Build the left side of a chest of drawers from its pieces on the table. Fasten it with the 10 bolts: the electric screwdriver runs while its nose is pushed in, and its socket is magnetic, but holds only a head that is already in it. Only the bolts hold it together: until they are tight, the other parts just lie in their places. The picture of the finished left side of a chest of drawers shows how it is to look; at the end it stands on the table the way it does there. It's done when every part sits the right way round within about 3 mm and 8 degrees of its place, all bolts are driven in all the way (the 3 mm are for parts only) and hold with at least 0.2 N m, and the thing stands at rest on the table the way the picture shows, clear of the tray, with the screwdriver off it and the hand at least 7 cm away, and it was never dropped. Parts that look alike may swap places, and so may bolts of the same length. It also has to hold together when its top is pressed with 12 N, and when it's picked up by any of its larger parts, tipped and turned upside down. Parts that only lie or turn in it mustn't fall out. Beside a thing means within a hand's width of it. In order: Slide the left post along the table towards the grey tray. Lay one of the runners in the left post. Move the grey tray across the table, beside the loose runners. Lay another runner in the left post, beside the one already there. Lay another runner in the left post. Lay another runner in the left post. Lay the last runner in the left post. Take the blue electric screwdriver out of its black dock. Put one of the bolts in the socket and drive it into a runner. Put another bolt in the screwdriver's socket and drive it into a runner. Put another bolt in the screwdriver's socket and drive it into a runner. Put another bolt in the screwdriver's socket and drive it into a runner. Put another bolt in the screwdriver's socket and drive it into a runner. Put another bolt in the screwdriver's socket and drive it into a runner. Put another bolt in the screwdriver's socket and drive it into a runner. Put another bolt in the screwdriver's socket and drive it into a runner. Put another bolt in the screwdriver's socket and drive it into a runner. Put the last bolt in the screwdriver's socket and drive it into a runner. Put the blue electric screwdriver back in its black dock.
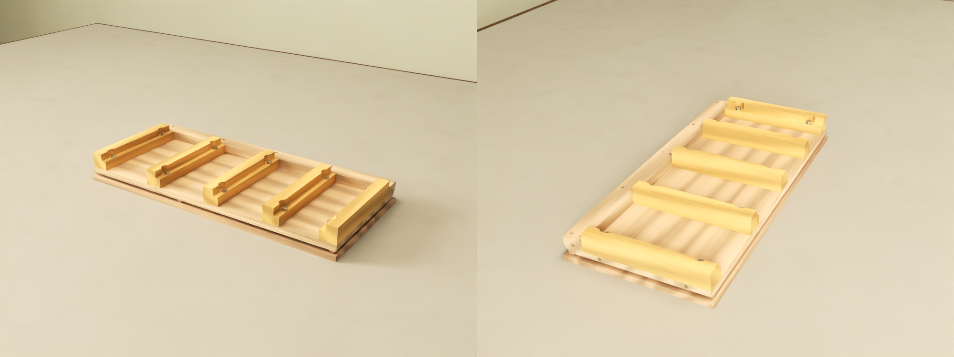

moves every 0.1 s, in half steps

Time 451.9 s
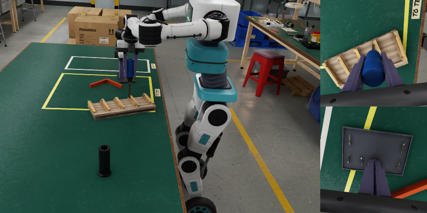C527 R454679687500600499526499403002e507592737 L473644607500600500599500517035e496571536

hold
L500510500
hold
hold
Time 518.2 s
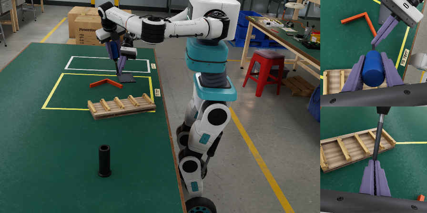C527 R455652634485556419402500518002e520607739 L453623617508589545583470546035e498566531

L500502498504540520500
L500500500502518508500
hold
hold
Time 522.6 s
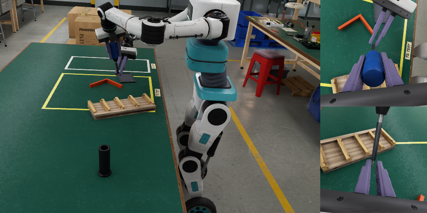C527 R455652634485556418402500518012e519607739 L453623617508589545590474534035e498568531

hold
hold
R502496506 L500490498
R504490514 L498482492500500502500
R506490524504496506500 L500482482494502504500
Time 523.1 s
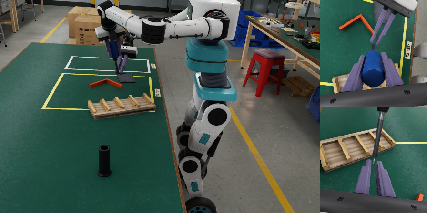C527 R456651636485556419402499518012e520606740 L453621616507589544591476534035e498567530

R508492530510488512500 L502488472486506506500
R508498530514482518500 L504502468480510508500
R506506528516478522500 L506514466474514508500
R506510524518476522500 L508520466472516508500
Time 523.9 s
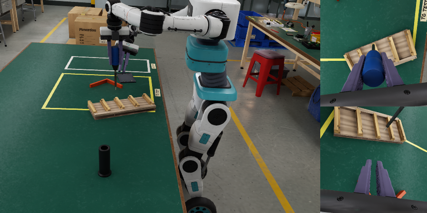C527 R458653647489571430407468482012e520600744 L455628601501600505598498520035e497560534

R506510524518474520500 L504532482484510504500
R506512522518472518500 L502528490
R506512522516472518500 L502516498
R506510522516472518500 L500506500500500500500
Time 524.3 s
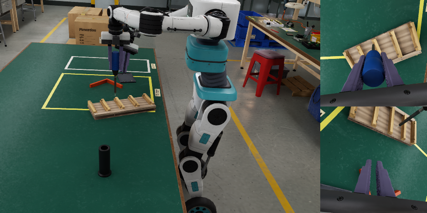C527 R459655651492578438419459458012e519598745 L456633599500600500599500517035e496561535

R508510524516472518500
R506510524516472516500 L500498502
R506510524516472516500
R506510522516470514500
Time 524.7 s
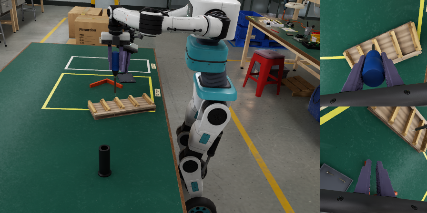C527 R461657656495585447436456437012e518596745 L455634599500600500599500517035e496561535

R508510524516470514500
R506508522516470514500
R506508524516468512500
R506508524516468510500
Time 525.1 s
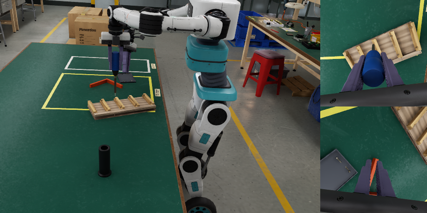C527 R462659661498590457458460419012e516594745 L456634599500600500599500517035e496561535

R506508524514468510500
R506510522514468510500
R504510522514468510500
R506508522514466508500
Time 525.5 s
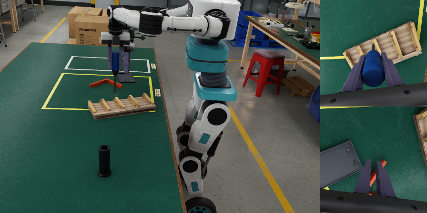C527 R463661666500594466483467407012e515593744 L456634599500600500599500517035e496561535

R506508526514466508500
R506508526514466506500
R508508524514466506500
R506508524514466506500
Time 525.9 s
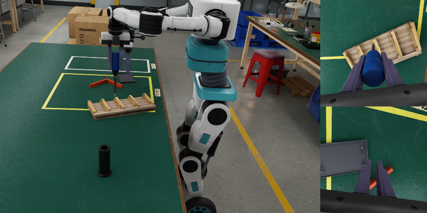C527 R465663671503597477510477403012e513591743 L456634599500600500599500517035e496561535

R506510524514466504500
R504518522512470504500
R504526518508476504500
R502526510506486502500
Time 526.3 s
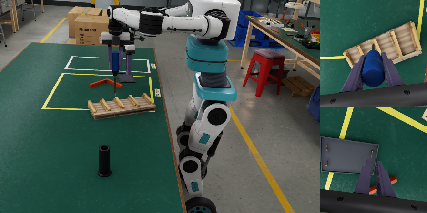C527 R466668676504599485531485406012e512591742 L456634599500600500599500517035e496561535

R500520504
R502510500
hold
R500500500
hold
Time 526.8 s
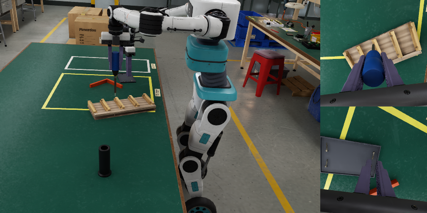C527 R466670676504599486531486406012e512592742 L456634599500600500599500517035e496561535

hold
hold
hold
hold
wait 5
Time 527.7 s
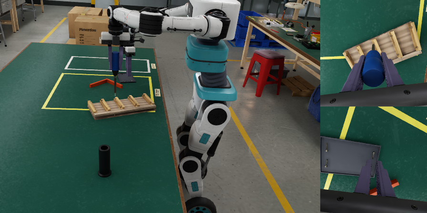C527 R466670676504599486531486406012e512592741 L456634599500600500599500517035e496561535

hold
hold
hold
hold
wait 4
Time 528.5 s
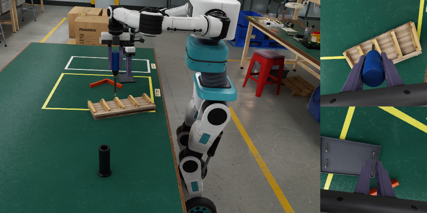C527 R466670676504599486531486406012e512592741 L456634599500600500599500517035e496561535

hold
hold
hold
hold
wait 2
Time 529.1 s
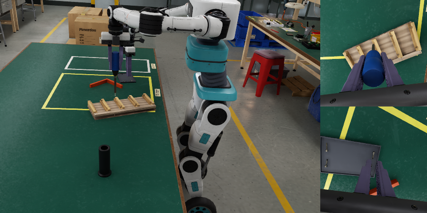C527 R466670676504599486531486406012e512592742 L456634599500600500599500517035e496561535

hold
hold
hold
hold
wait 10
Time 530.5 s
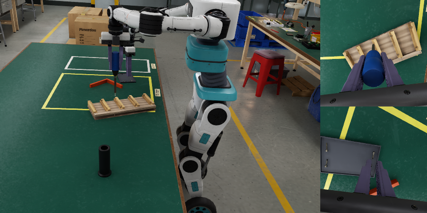C527 R466670676504599486531486406012e512592741 L456634599500600500599500517035e496561535

hold
hold
hold
hold
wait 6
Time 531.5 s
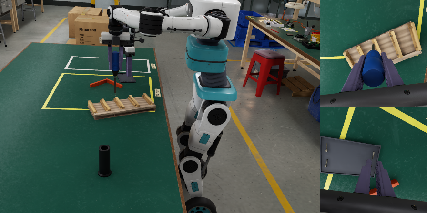C527 R466670676504599486531486406012e512592741 L456634599500600500599500517035e496561535

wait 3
L500502498
L502508498
L502514498
L500516500
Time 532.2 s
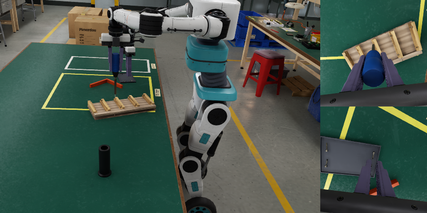C527 R466670676504599486531486406012e512592741 L456636599500600500599500517035e496562535

L500514500
L500510500
L502506500
L500504500
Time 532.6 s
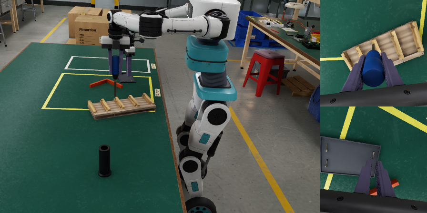C527 R466670676504599486531486406012e512592742 L456638599500600500599500517035e496563535

L500504500
L500502500
L500502500
L500504500
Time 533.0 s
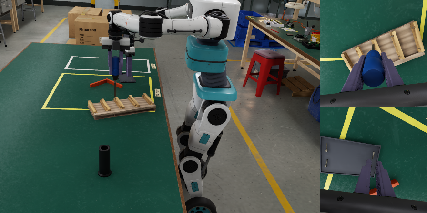C527 R466670676504599486531486406012e512592742 L456639599500600500599500517035e496564535

L500506500
L500508500
hold
L502500500
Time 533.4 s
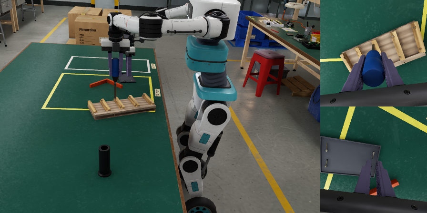C527 R466670676504599486531486406012e512592742 L456641599500600500599500517035e496565535

hold
L500498500
hold
hold
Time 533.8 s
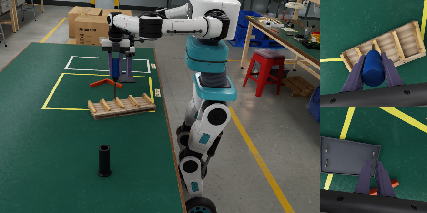C527 R466670676504599486531486406012e512592741 L456641599500600500599500517035e496565535

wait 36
R502502500 L500500500
R504506500 L500506500
R508512502500502500500 L500508500
R514520504 L500508500
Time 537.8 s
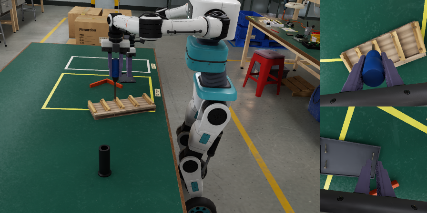C527 R467671676504599486531486406012e513592742 L456642599500600500599500517035e496565535

R514526506500502500500 L500512500
R510524504 L500512500
R506518502 L500512500
R502514500
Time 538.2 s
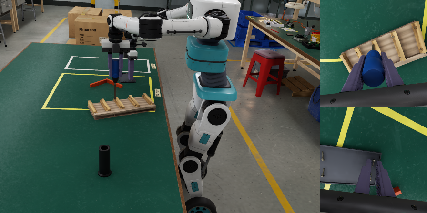C527 R470676677504599486530486406012e514594743 L456643599500600500599500517035e495565536

R500512500
R500508498
R500504498
hold
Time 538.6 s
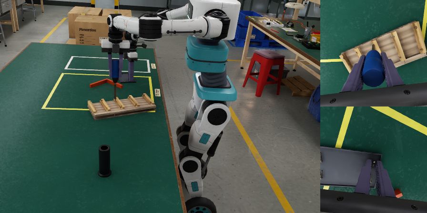C527 R470678676504599486530486406012e514595742 L456643599500600500599500517035e495565536

R498500500500502500488
hold
hold
hold
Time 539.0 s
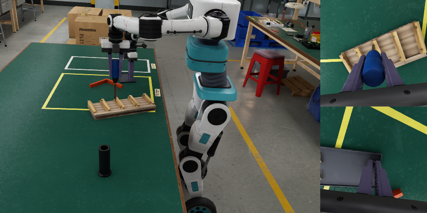C527 R470678676503599486529486405006e515595742 L456643599500600500599500517035e495565536

R500502500
hold
hold
R498500502
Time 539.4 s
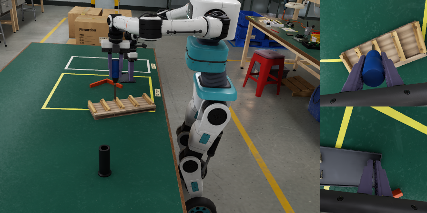C527 R470678676503599486529486405006e515595742 L456643599500600500599500517035e495565536

R496498504
R494498506
R494500506
R496502506
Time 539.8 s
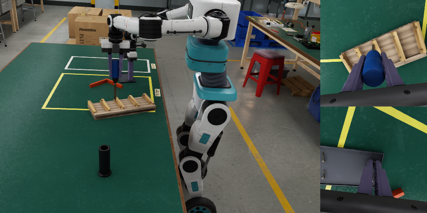C527 R469677678503599486529486405006e515595742 L456643599500600500599500517035e495565536

R496502504500500500514
R498502502500500500505
hold
hold
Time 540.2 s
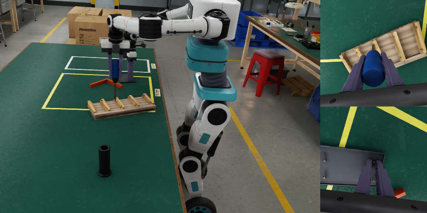C527 R468678678503599486529486405011e515595743 L456643599500600500599500517035e495565536

R500500500
R500494500
R498484500
R490476498508500502500
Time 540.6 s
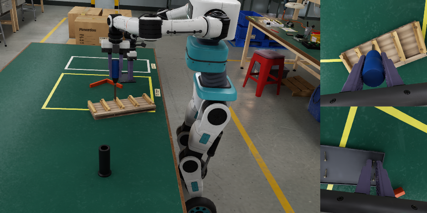C527 R468676678503599486529486405011e515594743 L456643599500600500599500517035e495565536

R484470494516500504503
R484474492518498506500
R486482496516500504500
R492492498508500502497
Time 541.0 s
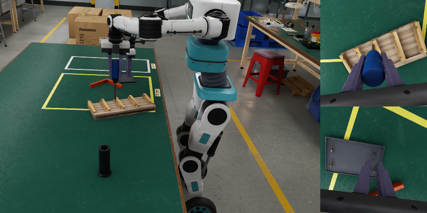C527 R465671677500600498530498405014e509592738 L456643599500600500599500517035e495566536

R498498500
L502506500
hold
hold
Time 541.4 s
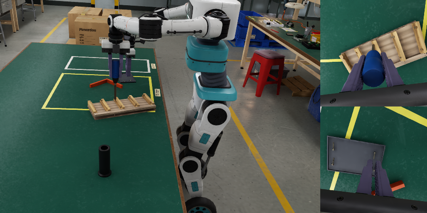C527 R465670677499600499530499405007e509592738 L456643599499600500599501517035e495566536

hold
hold
hold
hold
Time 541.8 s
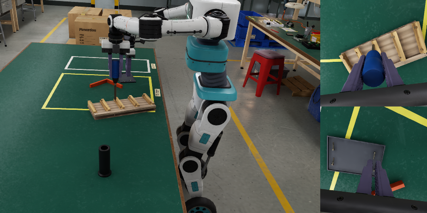C527 R465670677500600499530499405007e509592738 L456643599499600500599501517035e495566536

hold
hold
hold
hold
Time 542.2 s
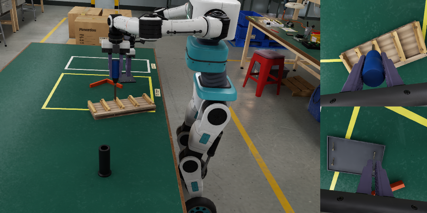C527 R465670677500600499530499405007e509592738 L456643599499600500599501517035e495566536

hold
hold
hold
hold
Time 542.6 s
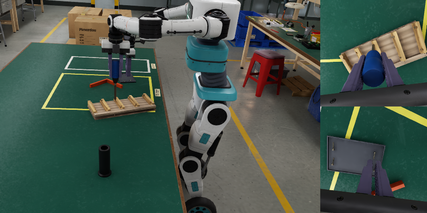C527 R465670677500600499530499405007e509592738 L456643599499600500599501517035e495566536

hold
hold
hold
hold
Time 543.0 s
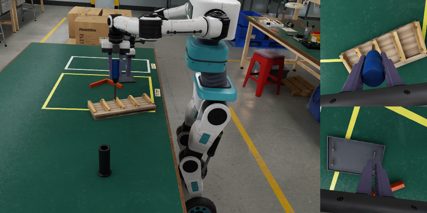C527 R465670677500600499530499405007e509592738 L456643599499600500599501517035e495566536

hold
hold
hold
hold
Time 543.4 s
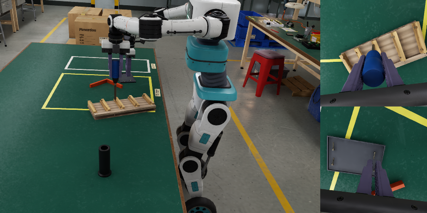C527 R465670677500600499530499405007e509592738 L456643599499600500599501517035e495566536

hold
hold
hold
hold
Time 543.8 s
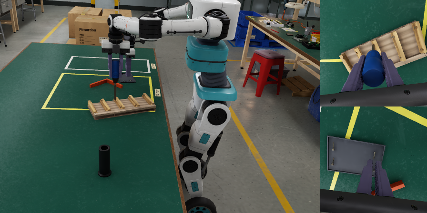C527 R465670677500600499530499405007e509592738 L456643599499600500599501517035e495566536

hold
hold
hold
hold
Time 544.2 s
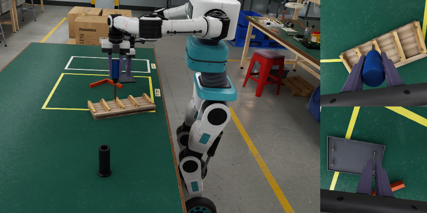C527 R465670677500600499530499405007e509592738 L456643599499600500599501517035e495566536

hold
hold
hold
hold
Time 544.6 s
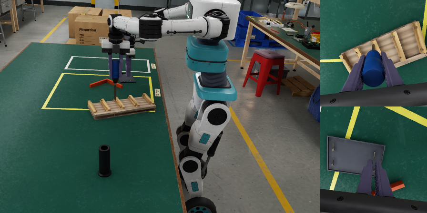C527 R465670677500600499530499405007e509592738 L456643599499600500599501517035e495566536

hold
hold
hold
R500502500 L500506500
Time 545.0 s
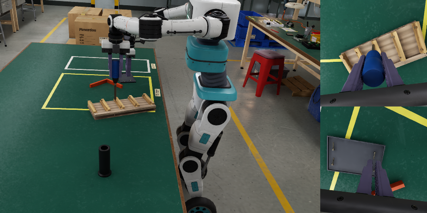C527 R465670677500600499530499405007e509592738 L456643599499600500599501517035e495566536

R500506500 L500510500
R502514502 L500512500
R506526502500498500500
R508530502 L500510498
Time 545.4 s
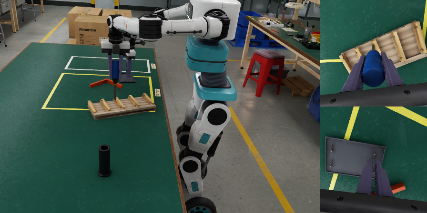C527 R466673677500600499530499405007e510593738 L456644599500600500599500517035e495566536

R504526502500498500500
R500518500
R500514500
R500512500
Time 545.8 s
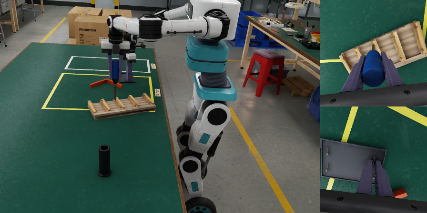C527 R466678677500600499531499405007e510595738 L456644599500600500599500517035e495566536

R500508500
R498504500
R498502500500500500493
hold
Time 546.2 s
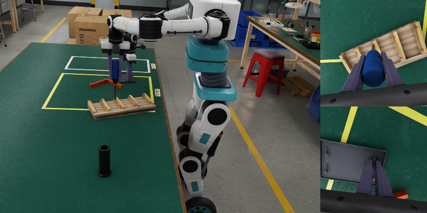C527 R466679677500600499531499405007e510595737 L456644599500600500599500517035e495566536

L502510500
hold
hold
hold
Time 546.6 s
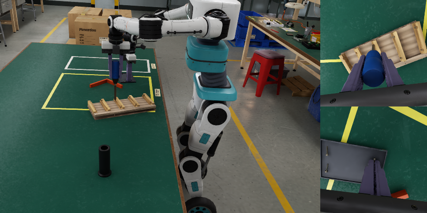C527 R466679678500600499531499405002e510595737 L456644599499600500599501517035e495566536

hold
hold
hold
hold
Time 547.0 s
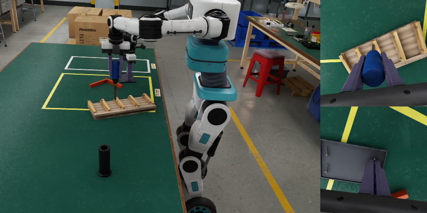C527 R466679678500600499531499405002e510595737 L456644599499600500599501517035e495566536

hold
hold
hold
hold
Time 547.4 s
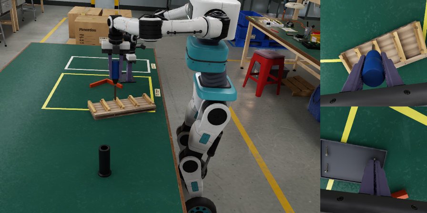C527 R466679677500600499531499405002e510595737 L456644599499600500598501518035e495566536

hold
hold
L500508498
L500510498
